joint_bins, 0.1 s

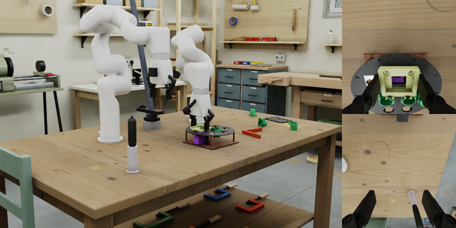R joints -2 -21 2 132 1 68 -91, 429 -330 261, 0 0 -100, 100 0 0, 89. L joints 85 35 -44 101 28 58 -61, 434 -84 98, -4 3 -100, -100 1 4, 73. Camera 1681 -1496 498, -70 69 -18, 70 72 0

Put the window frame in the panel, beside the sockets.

128 128 128 128 128 128 128 255 127 129 129 128 129 127 128 182
